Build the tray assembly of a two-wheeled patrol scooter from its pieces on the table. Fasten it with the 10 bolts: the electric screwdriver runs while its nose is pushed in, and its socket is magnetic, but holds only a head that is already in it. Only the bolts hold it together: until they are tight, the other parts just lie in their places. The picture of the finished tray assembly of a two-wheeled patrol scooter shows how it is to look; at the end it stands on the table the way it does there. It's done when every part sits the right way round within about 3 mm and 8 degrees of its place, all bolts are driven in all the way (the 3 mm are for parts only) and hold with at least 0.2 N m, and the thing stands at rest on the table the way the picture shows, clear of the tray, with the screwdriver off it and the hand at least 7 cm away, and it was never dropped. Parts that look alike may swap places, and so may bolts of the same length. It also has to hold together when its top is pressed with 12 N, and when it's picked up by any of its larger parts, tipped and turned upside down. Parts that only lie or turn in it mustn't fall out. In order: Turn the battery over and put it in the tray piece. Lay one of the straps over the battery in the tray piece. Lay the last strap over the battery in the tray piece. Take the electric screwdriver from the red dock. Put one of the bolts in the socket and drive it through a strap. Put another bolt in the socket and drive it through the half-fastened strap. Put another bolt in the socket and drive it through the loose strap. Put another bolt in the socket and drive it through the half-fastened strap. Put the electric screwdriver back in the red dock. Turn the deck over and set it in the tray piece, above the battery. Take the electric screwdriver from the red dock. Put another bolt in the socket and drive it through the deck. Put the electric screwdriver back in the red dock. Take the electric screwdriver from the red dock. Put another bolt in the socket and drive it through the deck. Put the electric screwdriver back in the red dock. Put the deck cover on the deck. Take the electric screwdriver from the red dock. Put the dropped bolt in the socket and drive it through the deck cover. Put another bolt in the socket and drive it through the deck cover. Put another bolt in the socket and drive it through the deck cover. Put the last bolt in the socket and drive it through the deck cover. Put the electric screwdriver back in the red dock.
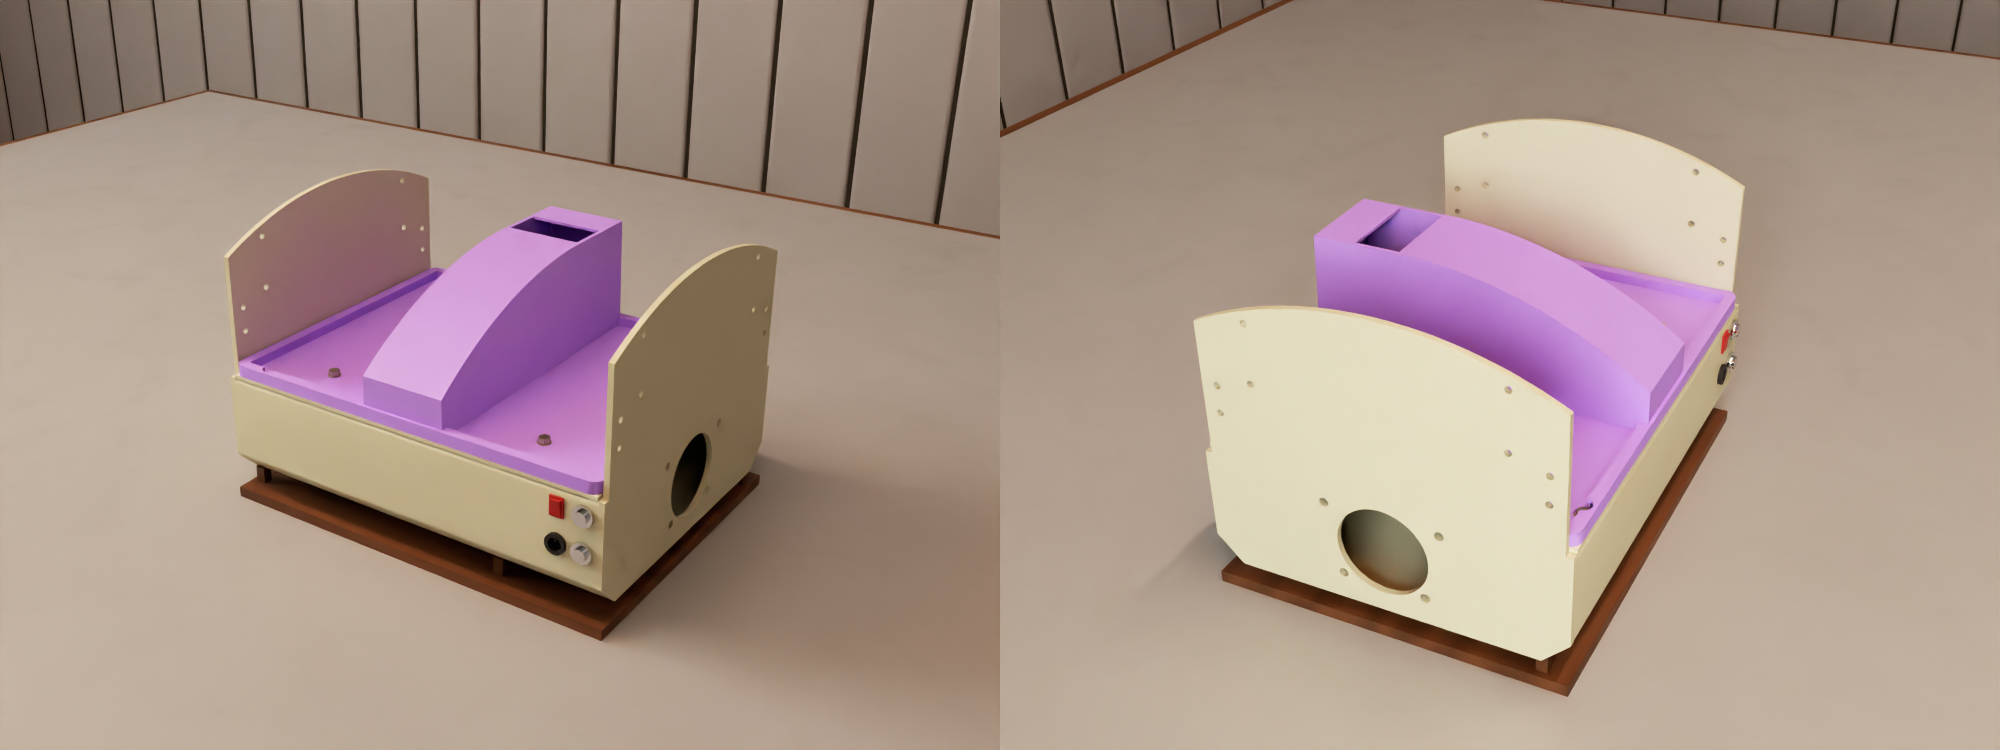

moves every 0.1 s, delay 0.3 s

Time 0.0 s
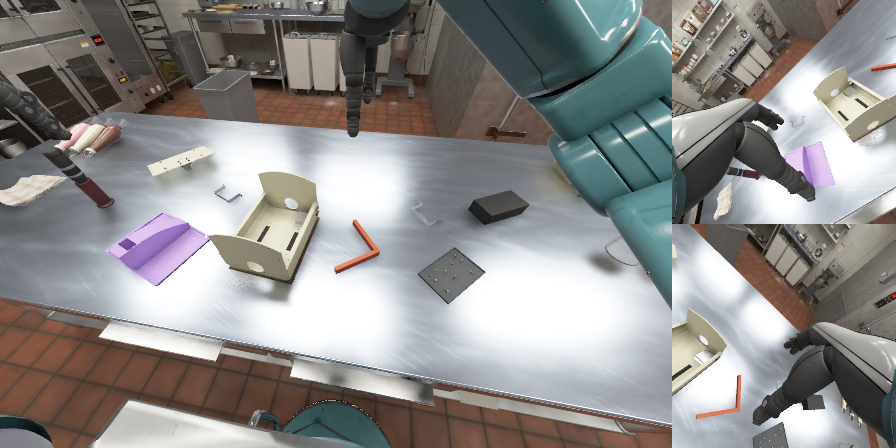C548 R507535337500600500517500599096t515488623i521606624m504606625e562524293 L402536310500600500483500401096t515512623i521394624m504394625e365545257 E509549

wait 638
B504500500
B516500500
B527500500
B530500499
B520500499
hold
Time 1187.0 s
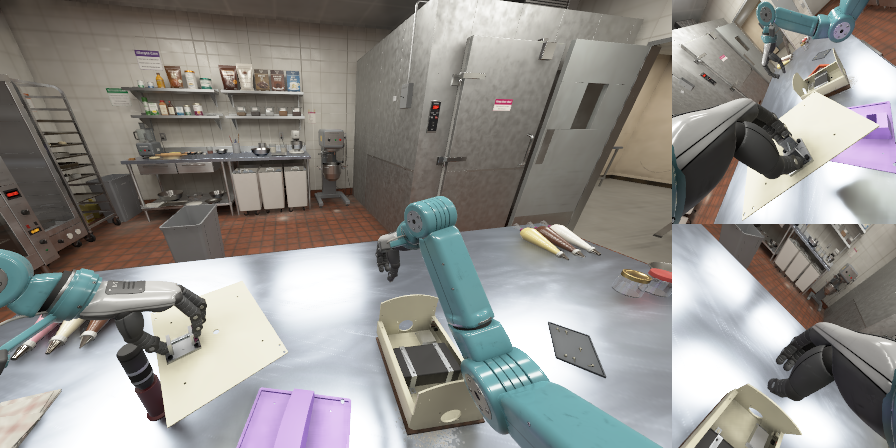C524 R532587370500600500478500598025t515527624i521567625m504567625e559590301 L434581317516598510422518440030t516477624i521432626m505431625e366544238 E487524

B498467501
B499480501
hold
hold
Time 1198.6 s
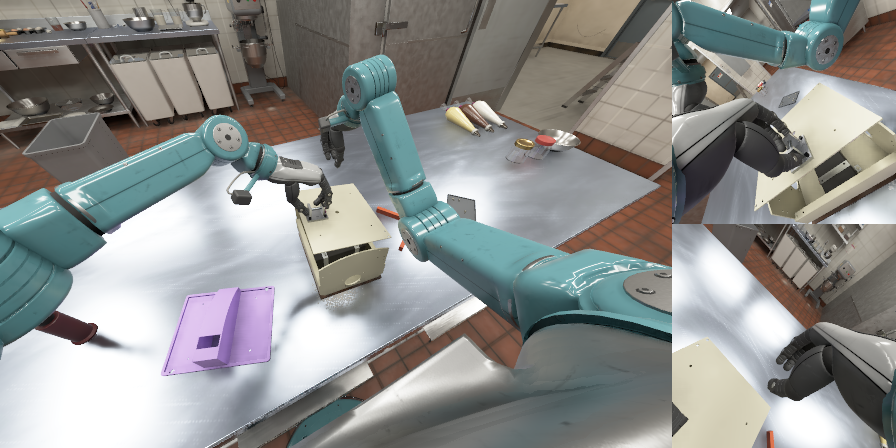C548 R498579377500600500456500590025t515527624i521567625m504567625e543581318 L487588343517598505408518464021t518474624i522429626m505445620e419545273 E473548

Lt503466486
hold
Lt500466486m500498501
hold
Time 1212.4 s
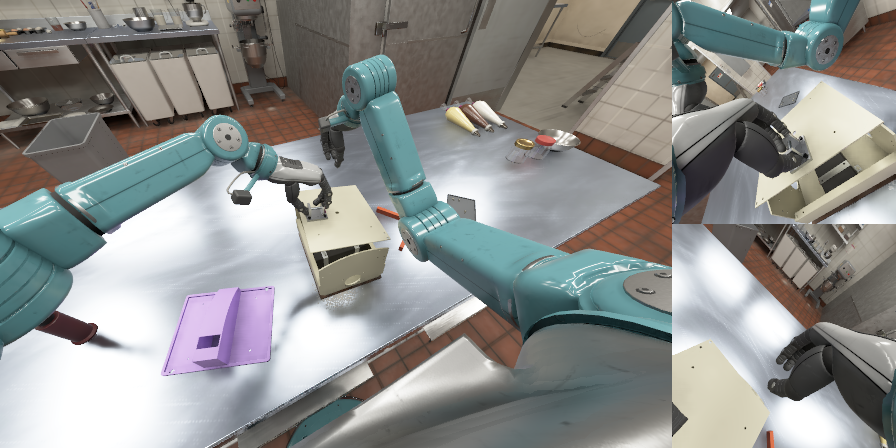C548 R498579377500600500456500590025t515527624i521567625m504567625e543581318 L487588343517598505408518464021t515474624i521429626m505446620e419545273 E473548

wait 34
Lt507466486
hold
hold
hold
hold
hold
L500495498501499498500
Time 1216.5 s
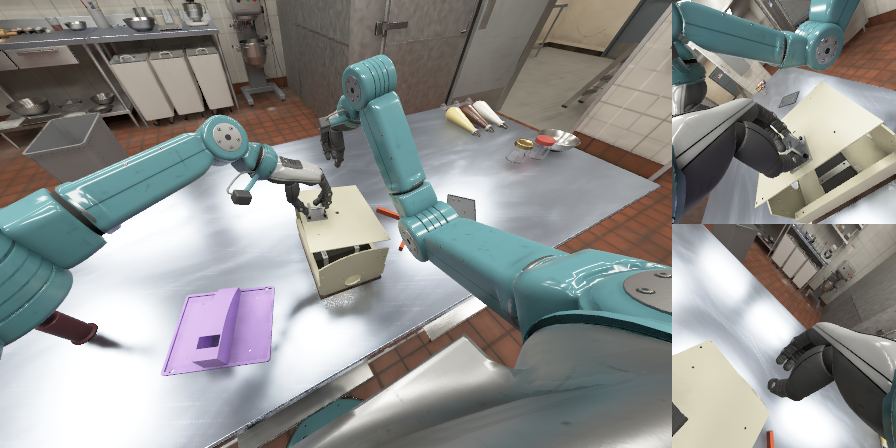C548 R498579377500600500456500590025t515527624i521567625m504567625e543581318 L487588343517598505408518464021t515474624i521429626m505446620e419545273 E473548

L500488495503498497500
L500481492506496496500
L500477488509495495500e473487489
L501483488508495495500
L501499492505497496500
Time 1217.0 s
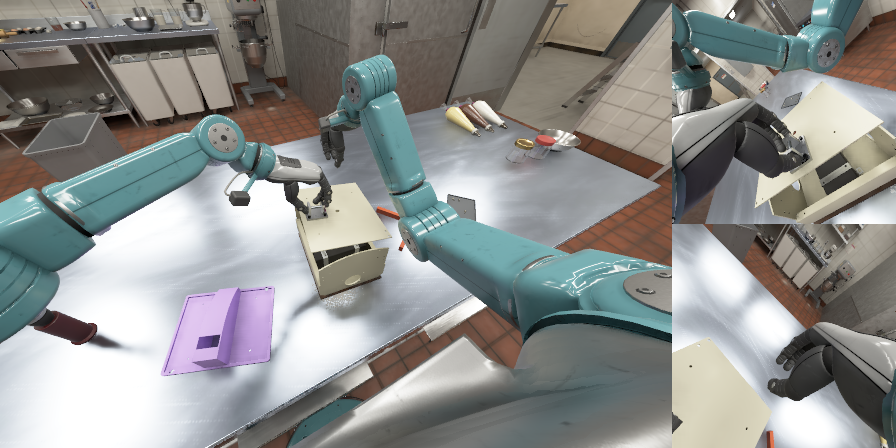C548 R498579377500600500456500590025t515527624i521567625m504567625e543581318 L487585341519598509410521463021t515474624i521429626m505446620e417545272 E473548

L501512496502499497500
L500517498501499498500
L499513499m499500500
L500506499
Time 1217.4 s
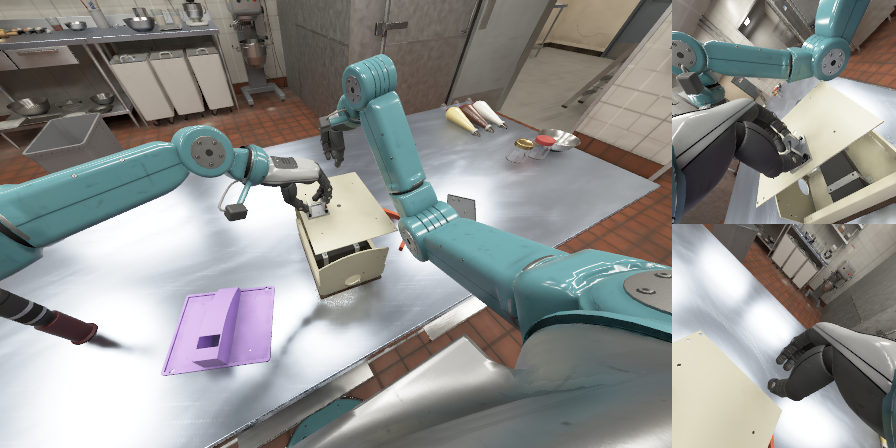C548 R498579377500600500456500590025t515527624i521567625m504567625e543581318 L488582338523596519413529460021t515474624i521429626m505446620e408541268 E473548

L500500500
Lt507466487m501499501
hold
hold
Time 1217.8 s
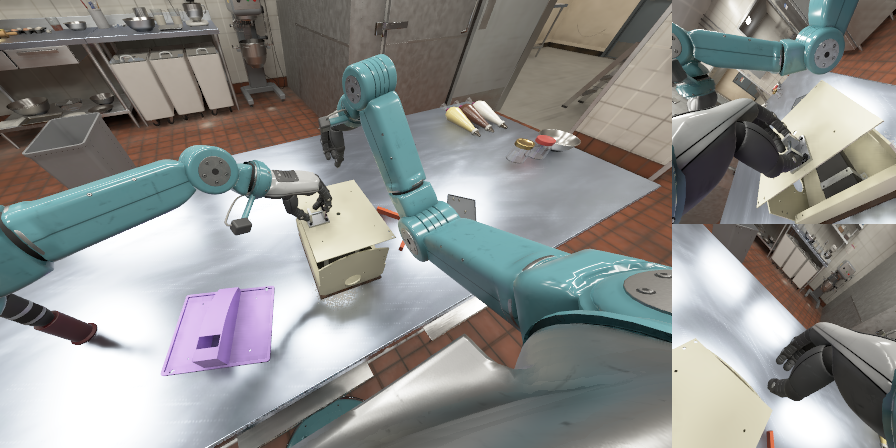C548 R498579377500600500456500590025t515527624i521567625m504567625e543581318 L488587338523595519414529459021t516474624i521429626m504446620e407545267 E473548

hold
hold
hold
hold
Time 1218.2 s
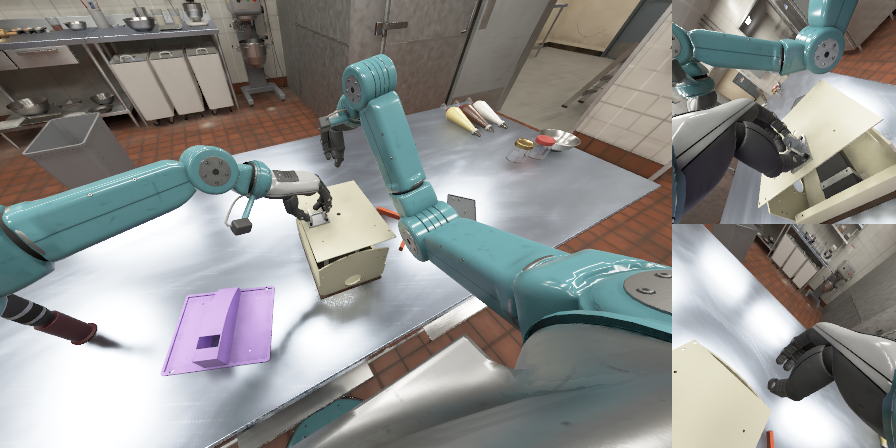C548 R498579377500600500456500590025t515527624i521567625m504567625e543581318 L488587338523595519414529459021t516474624i521429626m505446620e407545267 E473548

hold
hold
Lt506466486
hold
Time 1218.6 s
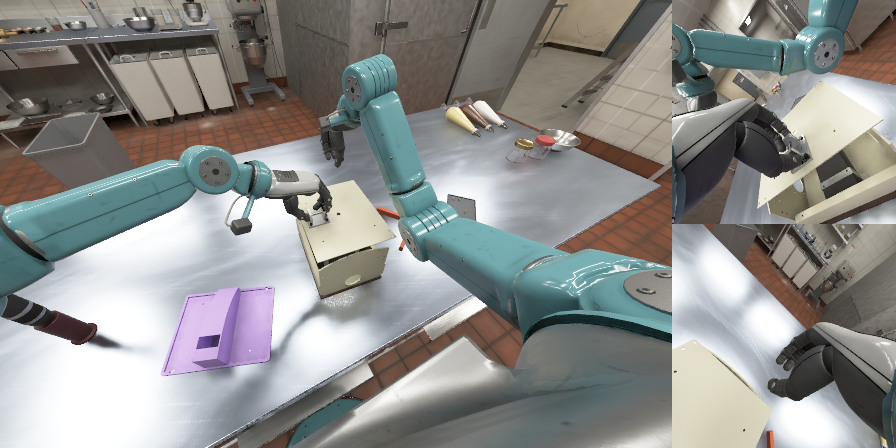C548 R498579377500600500456500590025t515527624i521567625m504567625e543581318 L488587338523595519414529459021t516474624i521429626m505446620e407545267 E473548

hold
hold
Lm500500499
hold
hold
Lm500499501
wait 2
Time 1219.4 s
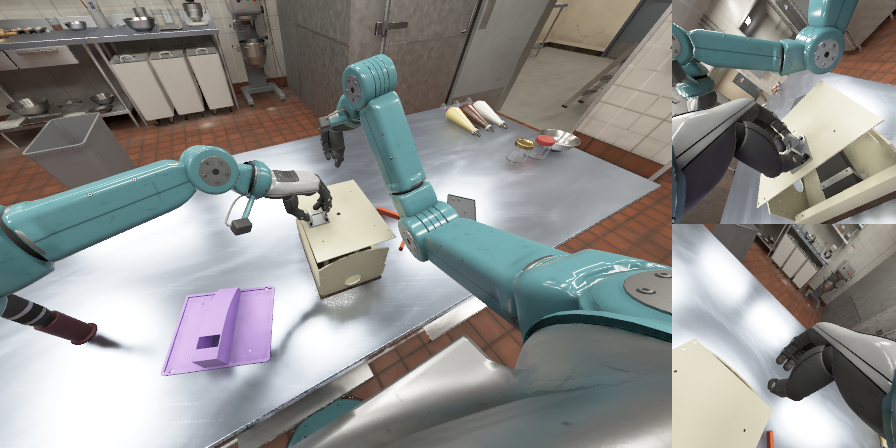C548 R498579377500600500456500590025t515527624i521567625m504567625e543581318 L488587338523595519414529459021t516474624i521429626m505446620e407545267 E473548

hold
hold
hold
hold
Lm499500500
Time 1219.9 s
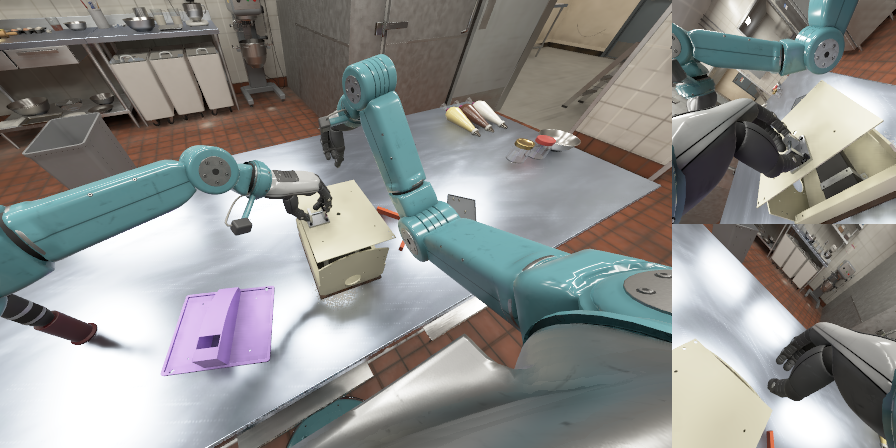C548 R498579377500600500456500590025t515527624i521567625m504567625e543581318 L488587338523595519414529459021t516474624i521429626m505446620e407545267 E473548

hold
hold
hold
Lm501500500
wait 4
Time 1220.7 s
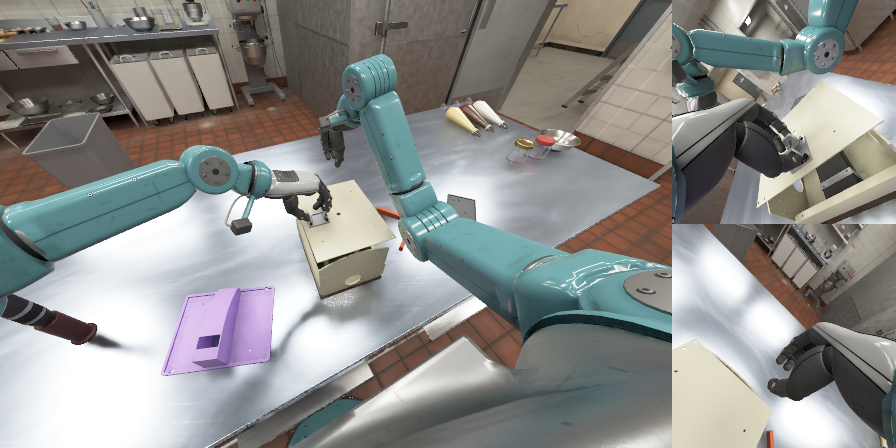C548 R498579377500600500456500590025t515527624i521567625m504567625e543581318 L488587338523595519414529459021t516474624i521429626m504446620e407545267 E473548

hold
hold
hold
hold
hold
hold
hold
hold
hold
hold
hold
hold
hold
hold
hold
Lt506466486
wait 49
Lm500500499
hold
hold
Lt507466487m500498502
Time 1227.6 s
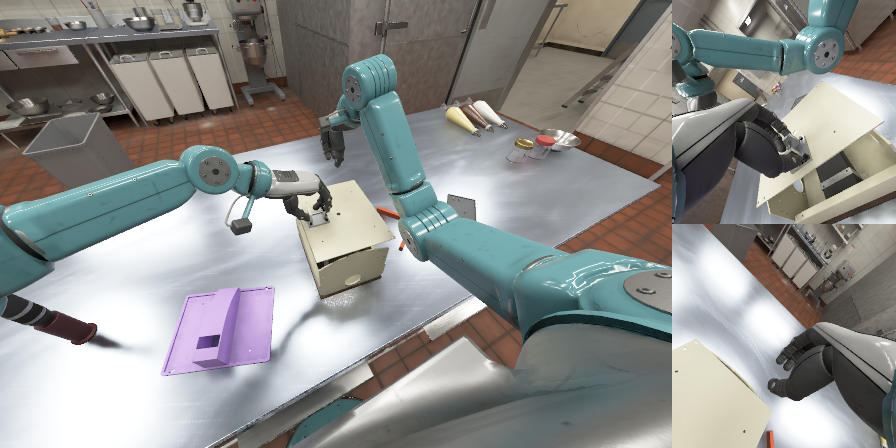C548 R498579377500600500456500590025t515527624i521567625m504567625e543581318 L488587338523595519414529459021t515474624i521429626m505446620e407545267 E473548

hold
Lm500499501
hold
hold
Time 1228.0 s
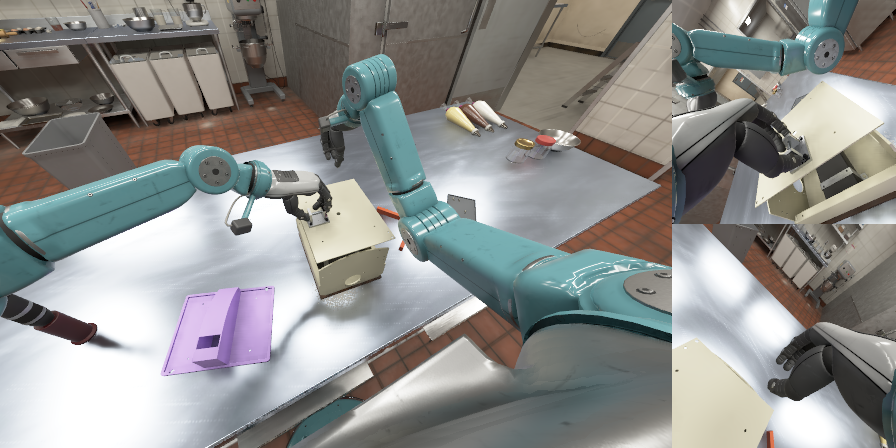C548 R498579377500600500456500590025t515527624i521567625m504567625e543581318 L488587338523595519414529459021t515474624i521429626m505446619e407545267 E473548

hold
hold
hold
hold
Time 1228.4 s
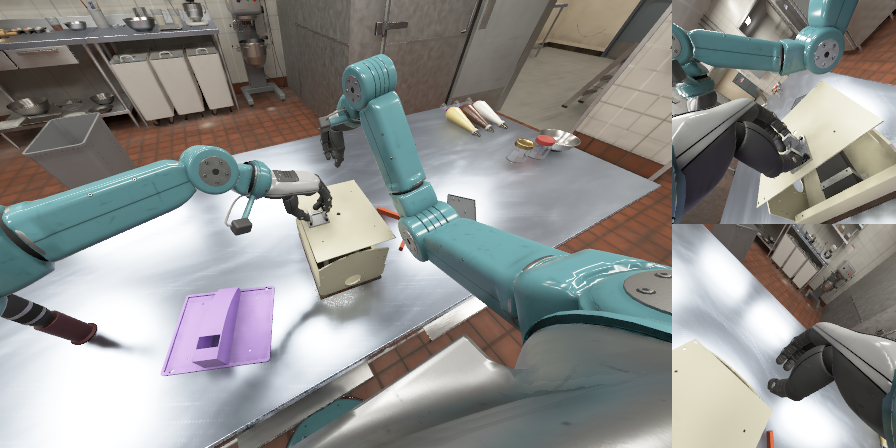C548 R498579377500600500456500590025t515527624i521567625m504567625e543581318 L488587338523595519414529459021t516474624i521429626m505446620e407545267 E473548

hold
Lm499500500
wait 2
Lt506466486
Lm501500500
hold
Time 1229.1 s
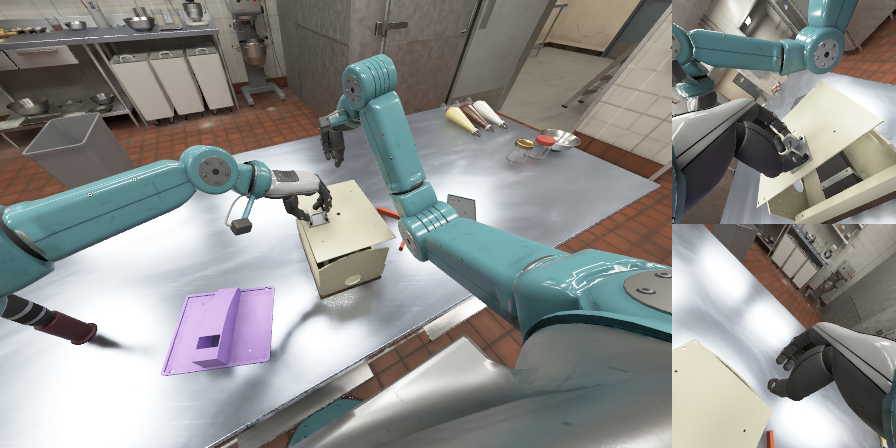C548 R498579377500600500456500590025t515527624i521567625m504567625e543581318 L488587338523595519414529459021t516474624i521429626m504446620e407545267 E473548

Lm500499501
hold
hold
hold
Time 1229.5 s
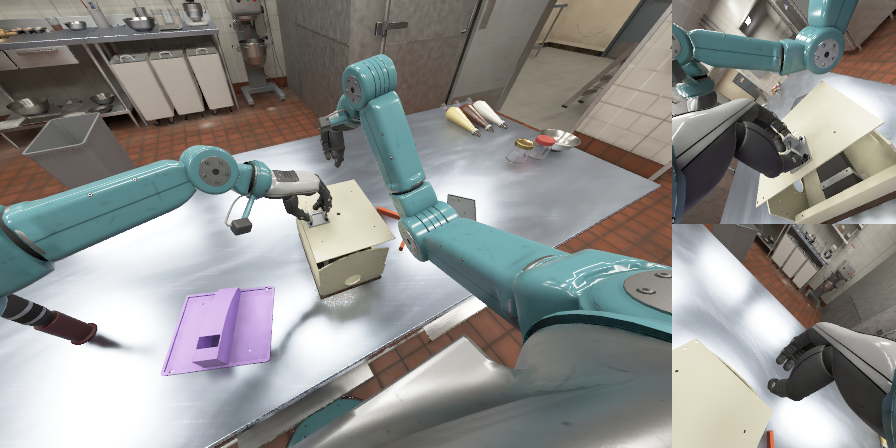C548 R498579377500600500456500590025t515527624i521567625m504567625e543581318 L488587338523595519414529459021t515474624i521429626m505446619e407545267 E473548

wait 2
L500497499501500499500
L500498499502500499500
L499500500
L498503502497500497500
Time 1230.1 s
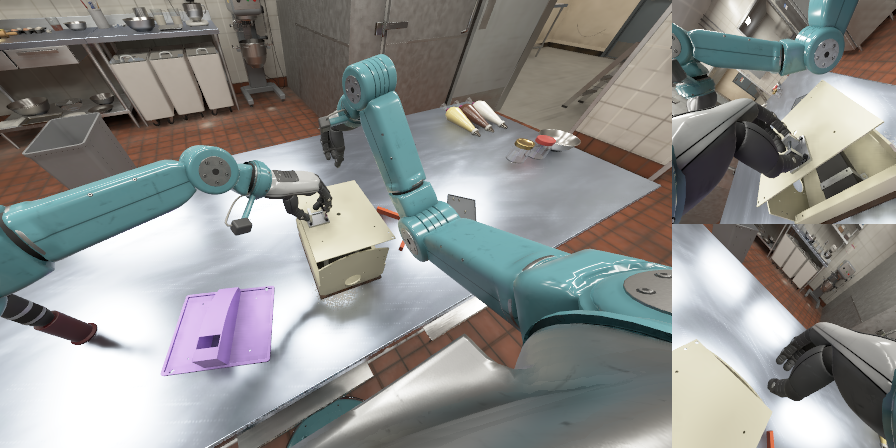C548 R498579377500600500456500590025t515527624i521567625m504567625e543581318 L488587338523595519414529459021t515474624i521429626m504446620e407545267 E473548

L498507505492500496500
L498509507490500495500t507466486
L497510508489500495500
L497510508489500495500
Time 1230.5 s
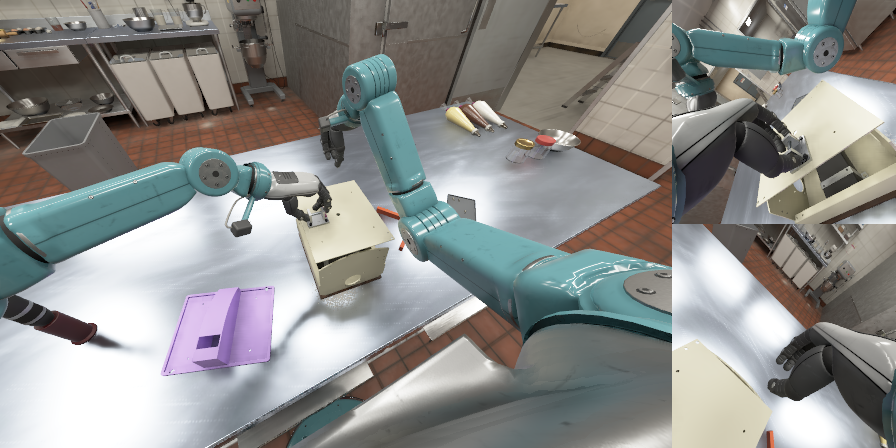C548 R498579377500600500456500590025t515527624i521567625m504567625e543581318 L487588338524595519414530459021t515474624i521429626m504446620e407546267 E473548

L497511507490499495500
L497512505491499495500
L497514503493500496500
L499516501497500498500m500499500
